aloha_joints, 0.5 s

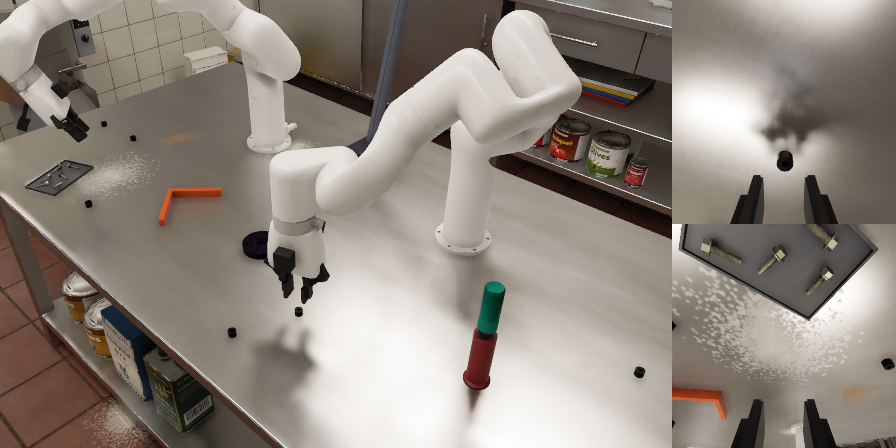R joints -5 39 -32 82 19 95 -4, 502 -546 136, -41 30 -86, -59 -81 0, 29. L joints 119 -34 -105 132 -46 49 -114, 487 232 71, 0 0 -100, -34 94 0, 30. Camera 1080 886 861, -59 -55 -59, -68 73 0
[2.077, -0.596, -1.825, 2.302, -0.805, 0.851, -1.993, 0.34, -0.089, 0.685, -0.559, 1.432, 0.340, 1.663, -0.071, 0.33]

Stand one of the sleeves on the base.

[2.077, -0.597, -1.826, 2.302, -0.804, 0.851, -1.993, 0.33, -0.265, 0.856, -0.552, 1.261, 0.539, 1.717, 0.143, 0.23]
